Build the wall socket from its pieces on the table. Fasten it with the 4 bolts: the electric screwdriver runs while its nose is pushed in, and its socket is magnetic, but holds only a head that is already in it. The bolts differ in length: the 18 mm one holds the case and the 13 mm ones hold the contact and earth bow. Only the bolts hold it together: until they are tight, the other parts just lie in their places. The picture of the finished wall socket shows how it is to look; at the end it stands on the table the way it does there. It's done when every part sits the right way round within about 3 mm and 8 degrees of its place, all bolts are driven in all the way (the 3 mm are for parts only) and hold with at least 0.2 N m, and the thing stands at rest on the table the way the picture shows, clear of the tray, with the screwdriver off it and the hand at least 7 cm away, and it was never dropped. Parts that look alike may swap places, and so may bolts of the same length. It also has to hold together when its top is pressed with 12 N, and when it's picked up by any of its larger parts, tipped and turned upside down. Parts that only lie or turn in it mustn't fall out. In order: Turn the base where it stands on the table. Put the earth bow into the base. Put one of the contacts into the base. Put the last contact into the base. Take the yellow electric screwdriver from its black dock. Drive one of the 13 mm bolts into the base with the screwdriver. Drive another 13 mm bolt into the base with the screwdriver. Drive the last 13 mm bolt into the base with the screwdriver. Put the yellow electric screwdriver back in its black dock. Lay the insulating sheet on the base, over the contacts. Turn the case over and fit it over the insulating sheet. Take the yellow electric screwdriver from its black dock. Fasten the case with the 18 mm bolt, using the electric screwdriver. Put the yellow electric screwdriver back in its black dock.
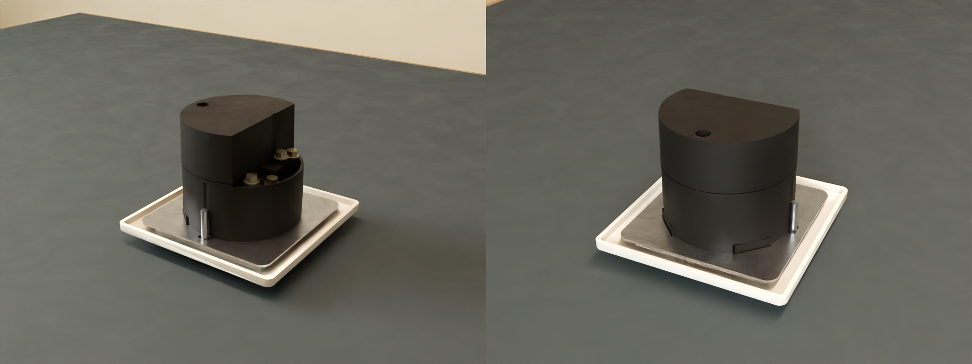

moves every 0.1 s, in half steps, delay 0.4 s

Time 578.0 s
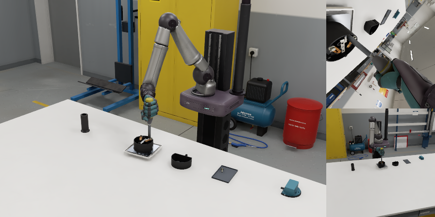C523 R478670636445507417583514446000t537565602i520534573m505533572r491529569l479528567e509577712

Rt497508495m501512485
R503504503
Ri502508482
R503506503
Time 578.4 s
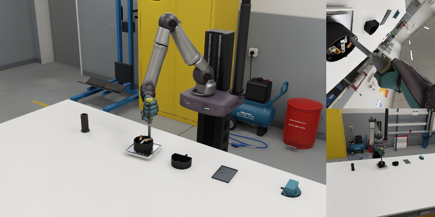C523 R478670636445507417583514446000t536565602i519534573m505533572r491528568l479528567e508577712

hold
hold
Rm500512485
hold
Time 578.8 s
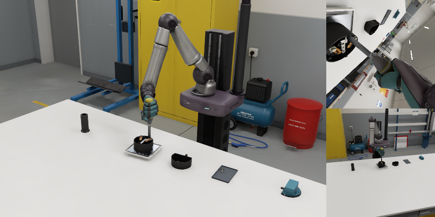C523 R478671636445507417583514446000t536565602i519534573m506533572r491528568l479528567e508577712

R503506503
hold
R502506504499502501500l498512479
hold
